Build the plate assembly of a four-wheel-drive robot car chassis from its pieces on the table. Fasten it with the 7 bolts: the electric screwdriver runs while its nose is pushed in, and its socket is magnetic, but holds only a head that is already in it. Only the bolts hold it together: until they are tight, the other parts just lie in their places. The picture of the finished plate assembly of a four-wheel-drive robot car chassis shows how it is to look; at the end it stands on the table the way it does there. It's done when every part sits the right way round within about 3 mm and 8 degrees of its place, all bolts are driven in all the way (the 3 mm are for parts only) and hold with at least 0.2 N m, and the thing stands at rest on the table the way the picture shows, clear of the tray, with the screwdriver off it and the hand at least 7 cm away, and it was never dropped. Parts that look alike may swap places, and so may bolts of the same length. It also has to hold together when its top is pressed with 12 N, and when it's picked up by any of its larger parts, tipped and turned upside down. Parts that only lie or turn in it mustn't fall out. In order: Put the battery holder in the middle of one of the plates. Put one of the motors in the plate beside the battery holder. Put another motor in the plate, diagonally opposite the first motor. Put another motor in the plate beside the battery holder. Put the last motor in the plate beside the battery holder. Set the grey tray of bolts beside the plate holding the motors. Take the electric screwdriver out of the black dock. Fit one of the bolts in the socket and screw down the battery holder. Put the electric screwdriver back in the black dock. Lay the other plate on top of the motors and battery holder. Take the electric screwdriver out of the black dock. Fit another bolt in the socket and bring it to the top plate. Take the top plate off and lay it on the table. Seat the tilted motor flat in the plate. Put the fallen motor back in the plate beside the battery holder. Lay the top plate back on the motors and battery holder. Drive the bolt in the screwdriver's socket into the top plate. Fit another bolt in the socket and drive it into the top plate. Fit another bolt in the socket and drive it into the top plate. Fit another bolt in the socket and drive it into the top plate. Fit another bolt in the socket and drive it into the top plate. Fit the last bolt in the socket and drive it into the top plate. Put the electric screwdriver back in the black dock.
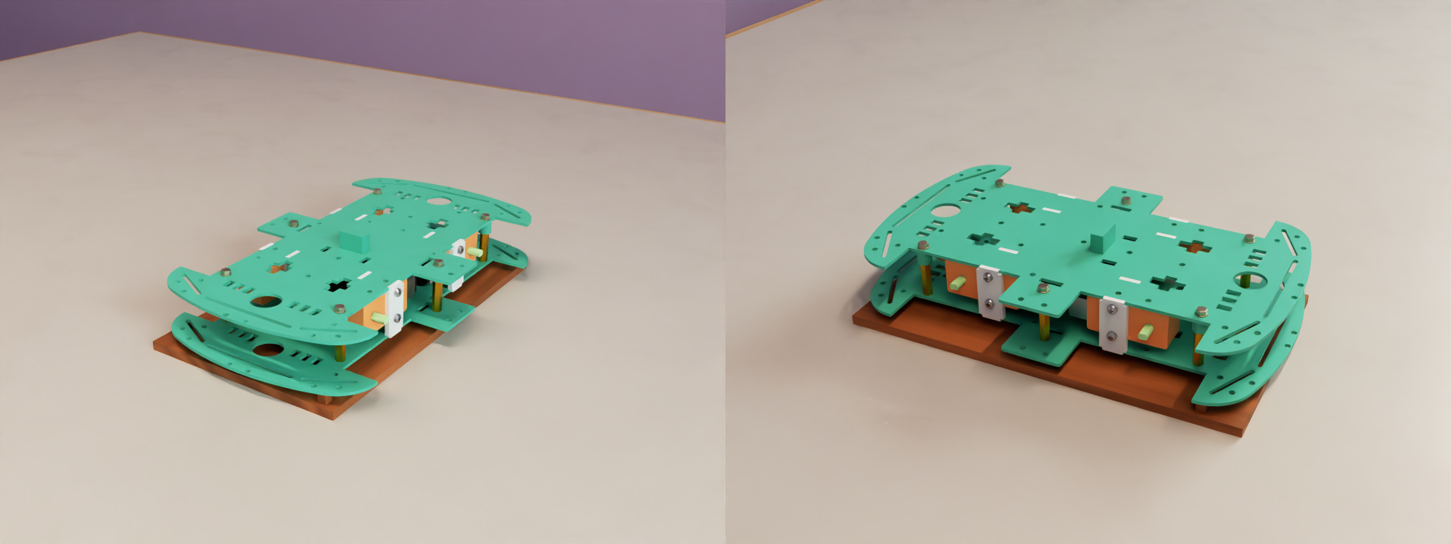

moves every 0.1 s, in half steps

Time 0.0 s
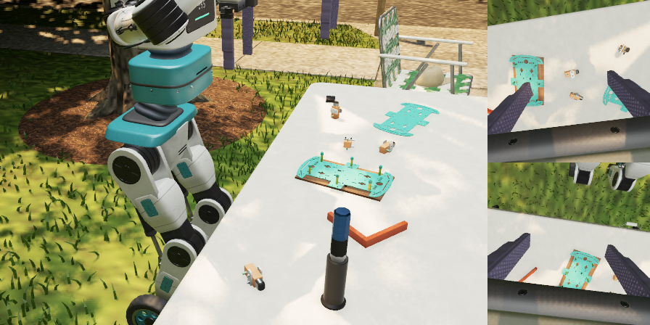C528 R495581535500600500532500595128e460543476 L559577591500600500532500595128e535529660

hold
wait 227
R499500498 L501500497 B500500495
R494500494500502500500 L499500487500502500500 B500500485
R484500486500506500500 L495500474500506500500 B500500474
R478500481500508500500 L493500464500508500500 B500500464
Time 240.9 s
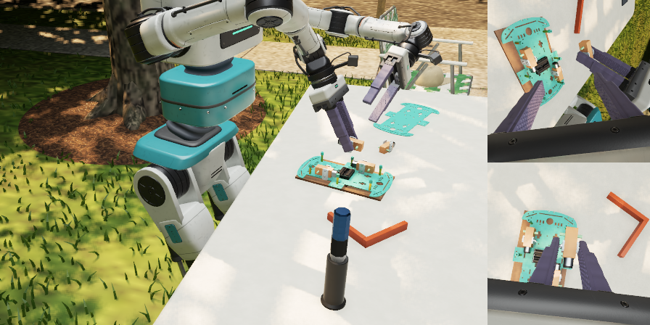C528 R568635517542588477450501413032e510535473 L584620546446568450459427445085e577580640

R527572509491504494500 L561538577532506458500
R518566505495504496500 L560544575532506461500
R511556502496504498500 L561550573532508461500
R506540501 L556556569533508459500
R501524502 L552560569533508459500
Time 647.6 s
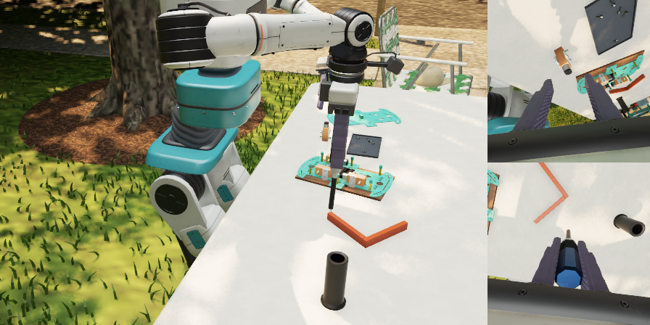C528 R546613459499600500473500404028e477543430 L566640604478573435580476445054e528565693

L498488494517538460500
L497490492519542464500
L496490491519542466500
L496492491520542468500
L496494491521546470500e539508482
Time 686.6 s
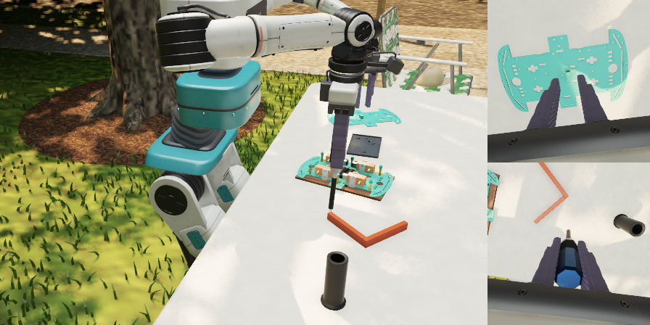C528 R546613459500600500473500404028e477544430 L603655642500600500402500480031e547559683

L501538502e510516494
Re500494500 L500536500
L500532500e508510495
L501524502
L500518500
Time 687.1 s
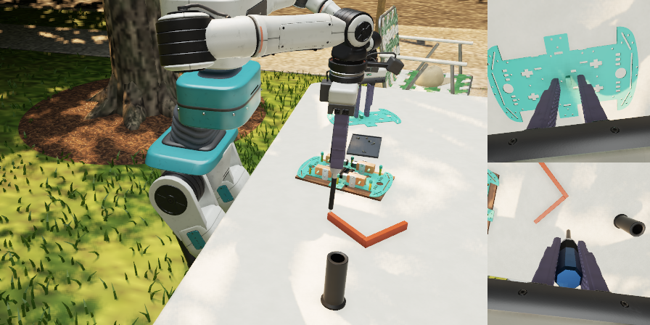C528 R546613459499600500473500404028e477544430 L603663642500600500402500480031e549562681

L502510499
L500506500
hold
hold
hold
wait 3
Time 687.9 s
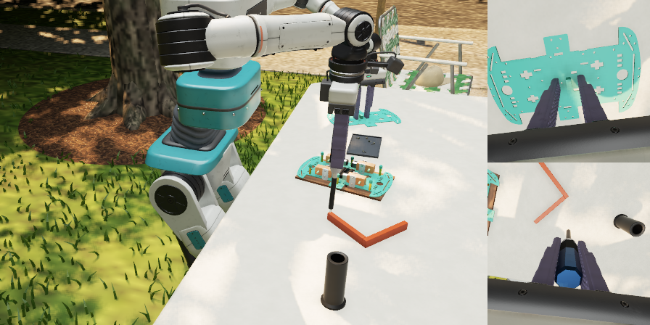C528 R546613459499600500473500404028e477543430 L603665642500600500402500480031e550562681

hold
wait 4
L500500500500500500470
hold
hold
hold
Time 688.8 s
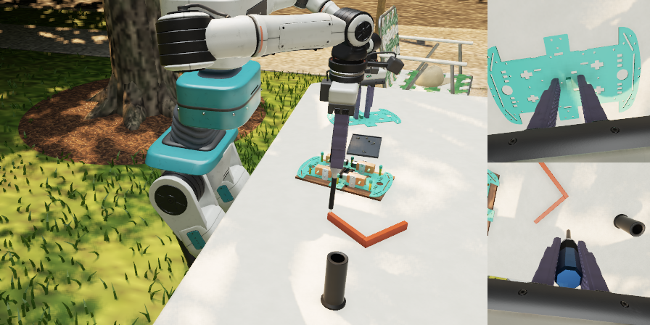C528 R546613459499600500473500404028e477543430 L603665642500600500402500480031e550562681

hold
hold
hold
hold
hold
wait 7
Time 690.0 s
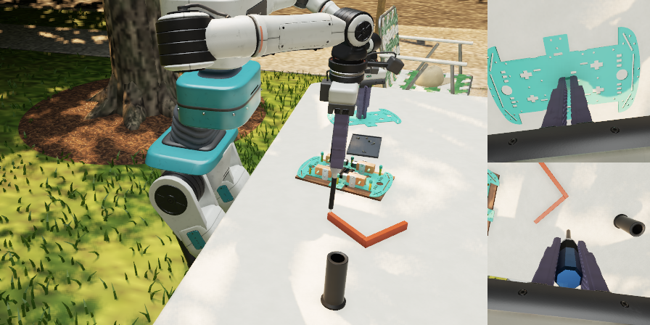C528 R546613459499600500473500404028e477543430 L603665642500600500402500480007e550562681

hold
hold
hold
hold
hold
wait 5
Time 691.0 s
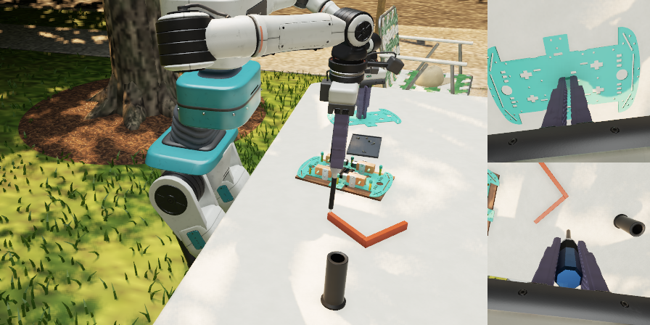C528 R546613459499600500473500404028e477543430 L603665642500600500402500480007e550562681

hold
hold
hold
hold
hold
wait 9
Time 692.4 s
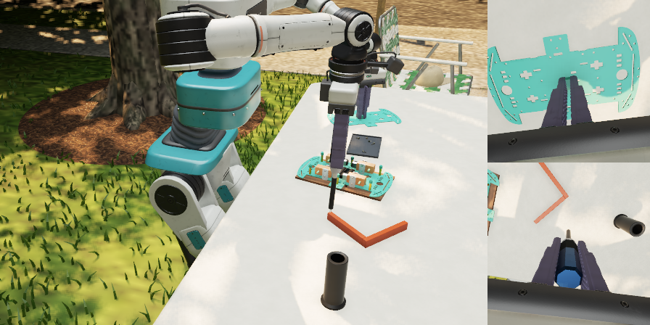C528 R546613459499600500473500404028e477543430 L603665642500600500402500480007e550562681

hold
hold
hold
hold
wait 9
L500498500
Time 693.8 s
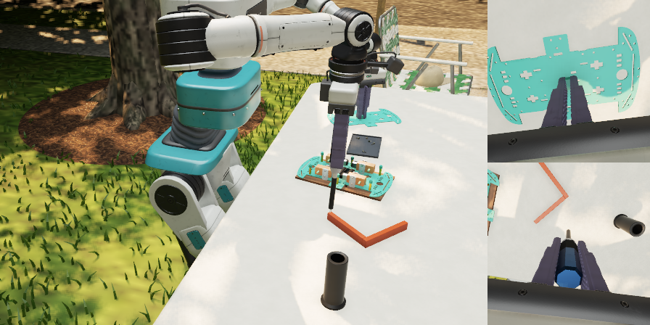C528 R546613459499600500473500404028e477543430 L603665642500600500402500480007e550562681

L500492500
L499482498
L498470494500504500500
L495460482501506502500
L489454464501510502500
